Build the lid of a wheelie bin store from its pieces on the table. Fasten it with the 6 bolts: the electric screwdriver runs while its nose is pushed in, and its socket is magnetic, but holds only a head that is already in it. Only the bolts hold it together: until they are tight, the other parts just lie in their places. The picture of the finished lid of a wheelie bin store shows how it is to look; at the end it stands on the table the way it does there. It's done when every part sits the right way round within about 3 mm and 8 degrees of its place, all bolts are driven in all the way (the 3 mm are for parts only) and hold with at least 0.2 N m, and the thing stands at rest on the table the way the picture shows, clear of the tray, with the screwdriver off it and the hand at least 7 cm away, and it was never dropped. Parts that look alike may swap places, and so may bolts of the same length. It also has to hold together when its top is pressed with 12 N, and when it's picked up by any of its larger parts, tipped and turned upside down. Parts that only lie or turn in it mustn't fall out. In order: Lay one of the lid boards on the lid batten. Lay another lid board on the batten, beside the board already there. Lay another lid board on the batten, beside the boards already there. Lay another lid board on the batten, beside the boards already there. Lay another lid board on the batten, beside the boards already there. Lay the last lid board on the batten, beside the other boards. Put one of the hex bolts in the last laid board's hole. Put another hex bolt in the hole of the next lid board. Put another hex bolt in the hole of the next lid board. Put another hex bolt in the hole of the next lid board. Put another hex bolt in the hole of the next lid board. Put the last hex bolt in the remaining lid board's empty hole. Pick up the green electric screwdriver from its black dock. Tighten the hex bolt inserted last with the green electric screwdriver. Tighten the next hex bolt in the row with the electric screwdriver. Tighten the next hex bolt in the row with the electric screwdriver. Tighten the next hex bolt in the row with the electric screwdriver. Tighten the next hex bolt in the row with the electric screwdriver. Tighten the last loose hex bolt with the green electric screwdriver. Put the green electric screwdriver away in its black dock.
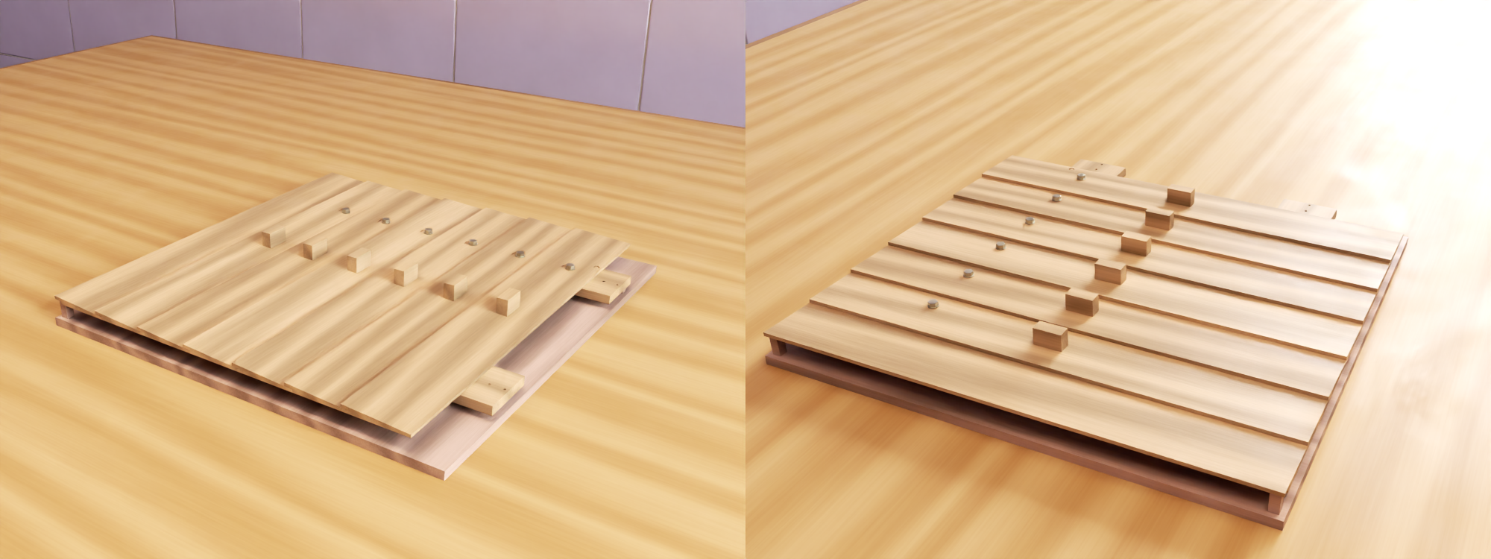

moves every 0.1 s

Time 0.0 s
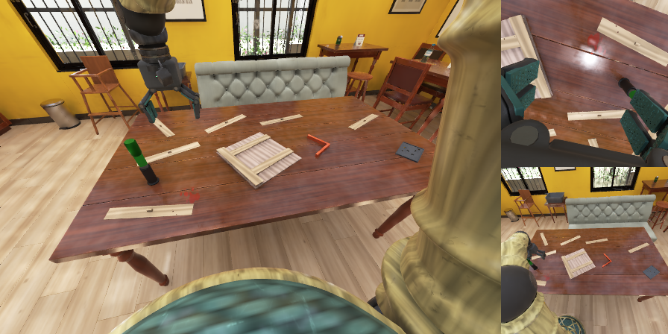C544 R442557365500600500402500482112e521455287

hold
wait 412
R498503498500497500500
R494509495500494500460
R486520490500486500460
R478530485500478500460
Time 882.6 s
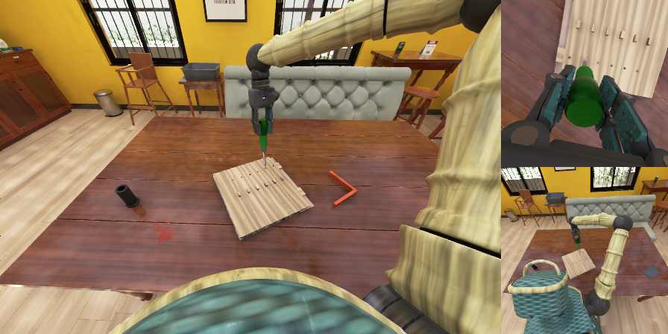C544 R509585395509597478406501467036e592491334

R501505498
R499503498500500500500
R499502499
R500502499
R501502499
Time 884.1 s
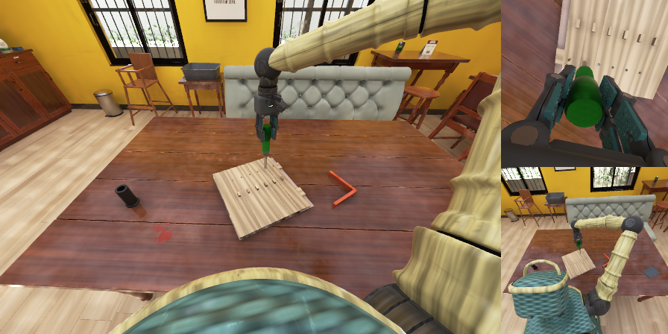C544 R512587387502600493405500468036e602489325

R504497490506501502500
R502498492505500502500
R502499493504500502500
hold
hold
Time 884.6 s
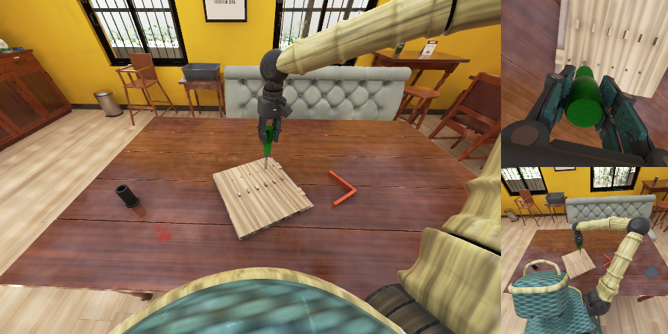C544 R514586384499600501405499468036e607487320

R499500500
hold
hold
hold
hold
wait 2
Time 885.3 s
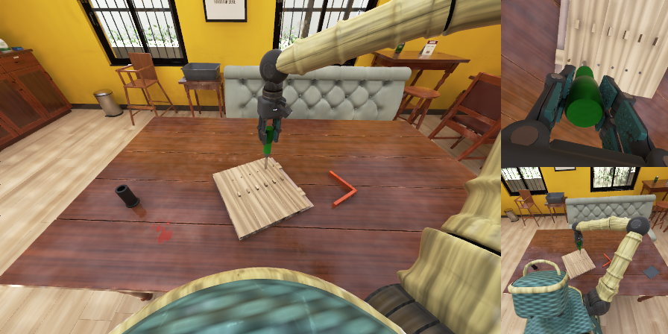C544 R514587384499600500405500468036e607487320

hold
hold
hold
hold
hold
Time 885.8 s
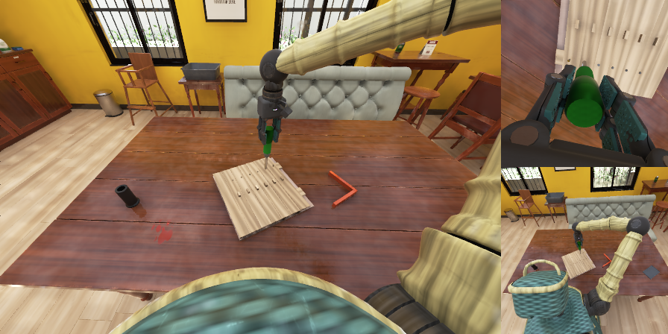C544 R514587384499600500405500468036e607487320

hold
hold
hold
hold
hold
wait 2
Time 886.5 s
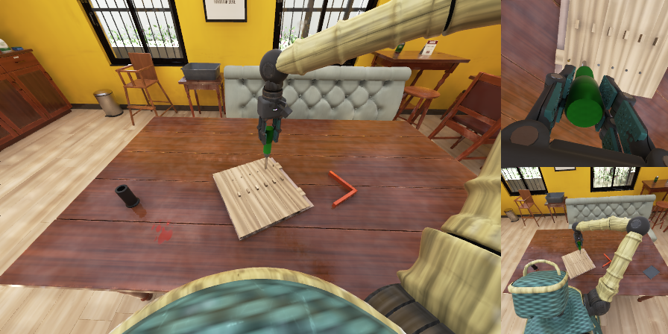C544 R514587384500600500405500468036e607487320

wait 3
R500500500
R500502500
R500504500
R500505500
R500505500
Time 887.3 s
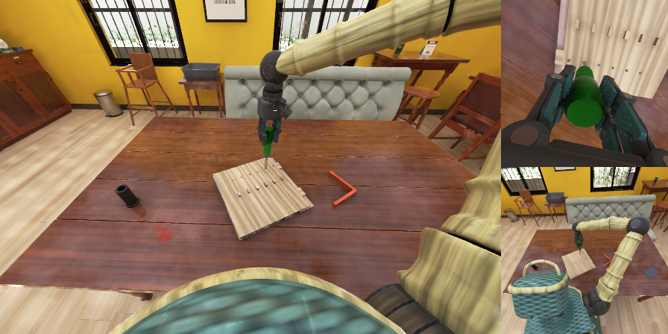C544 R514587384499600500405499468036e607487320

R500505500
R500505500
R500505500e502504503
R500505500
hold
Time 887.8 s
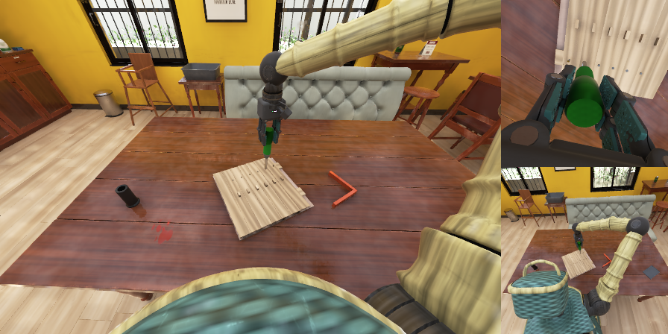C544 R514588384499600500405500468036e607488321

R500505500
hold
R500505499
hold
hold
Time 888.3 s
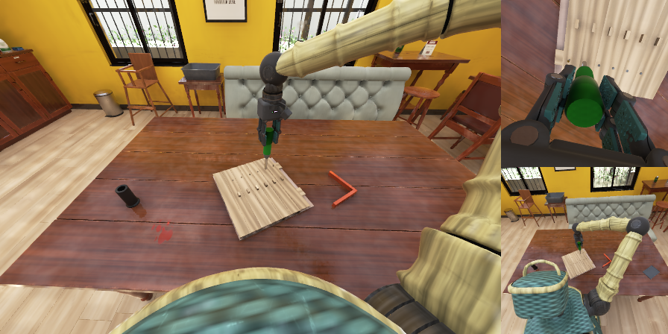C544 R514588384499600501405500468036e607488321

hold
hold
hold
R500505500
hold
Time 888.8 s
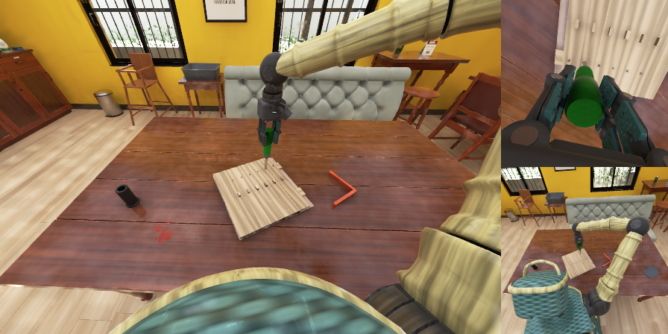C544 R514588384499600501405500468036e607488321

hold
R500505500
hold
hold
hold
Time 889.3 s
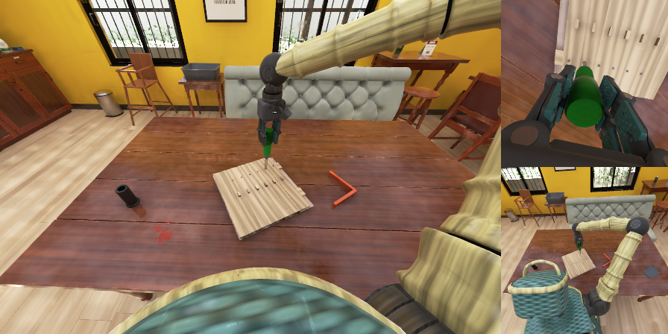C544 R514588384500600501405500468036e607488321

hold
hold
hold
hold
hold
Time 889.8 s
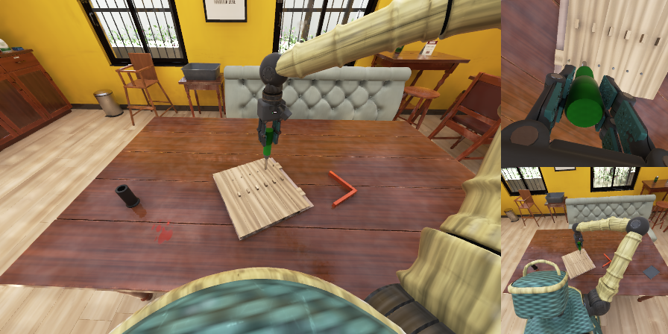C544 R514589384500600501405500468036e607488321

R500504500
hold
R500505500
hold
hold
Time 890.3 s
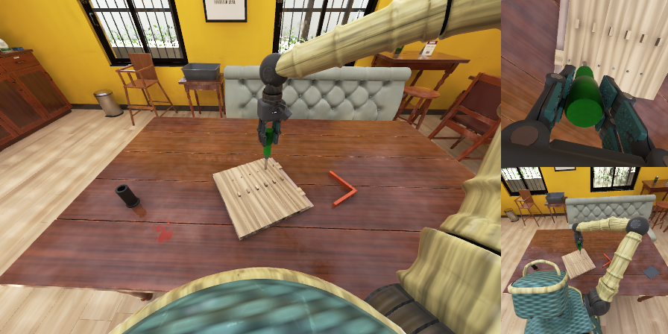C544 R514589384500600501405500468036e607488321

hold
hold
hold
hold
hold
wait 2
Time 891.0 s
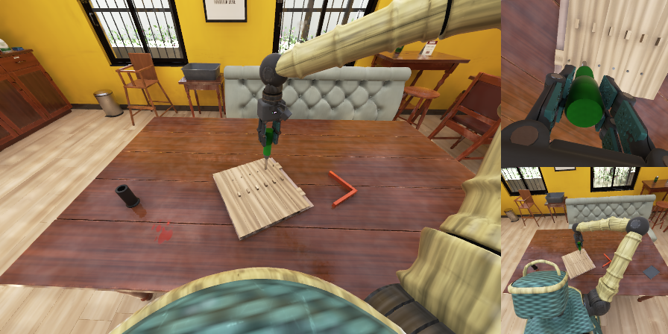C544 R514589384500600501405500468036e607488321

hold
hold
hold
hold
hold
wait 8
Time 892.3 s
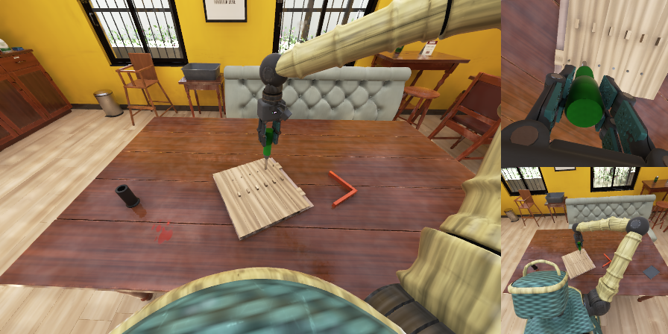C544 R514589384500600501405500468036e607488321

hold
hold
hold
hold
hold
hold
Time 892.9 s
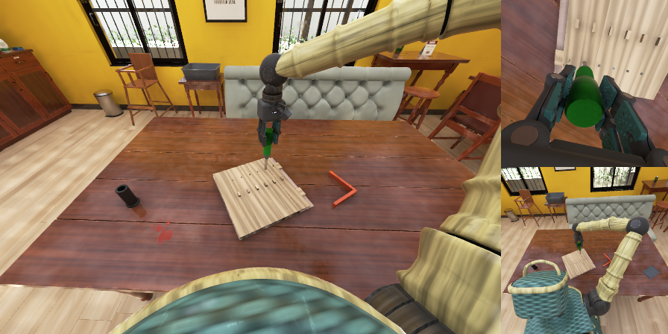C544 R514589384500600501405500468036e607488321

hold
hold
hold
hold
hold
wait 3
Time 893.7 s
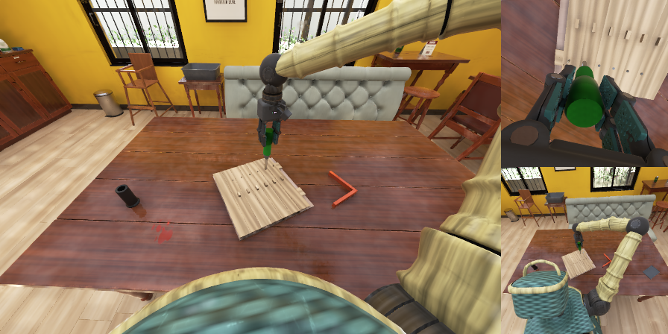C544 R514589384500600501405500468036e607488321

hold
hold
hold
hold
hold
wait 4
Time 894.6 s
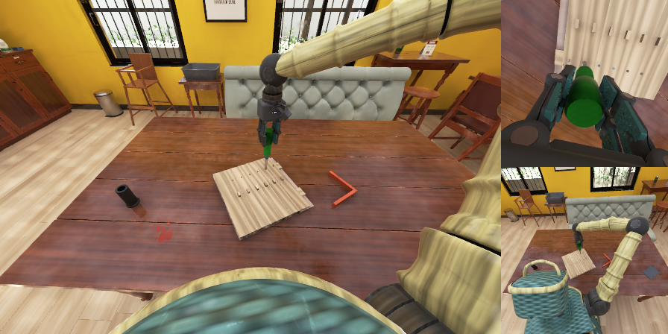C544 R514589384500600501405500468036e607488321

hold
hold
hold
hold
hold
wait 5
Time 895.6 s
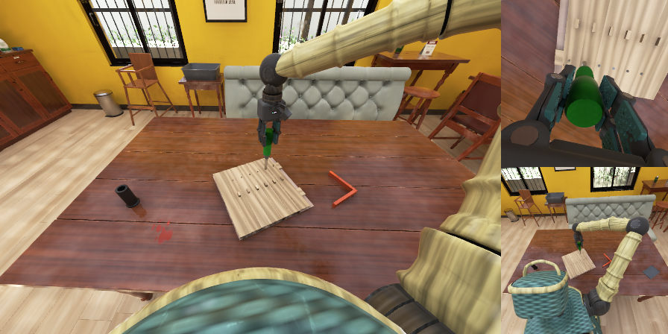C544 R514589384500600501405500468036e607488321

hold
hold
R500498499
R500483499
R502476502499500500500
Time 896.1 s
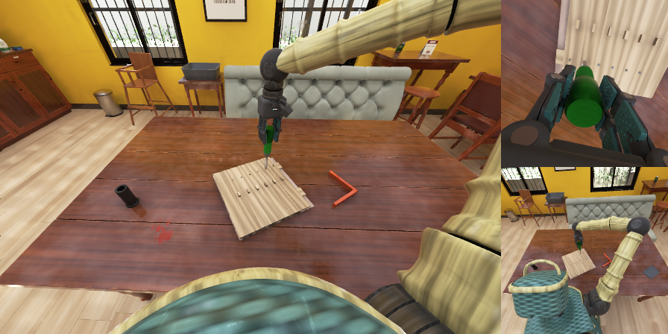C544 R514584384499600500405500468036e607487319

R505483509496500501500e505505502
R512495521492500502500
R522501537486500503500
R525500539485500503500e503527525
R519501530489500502500
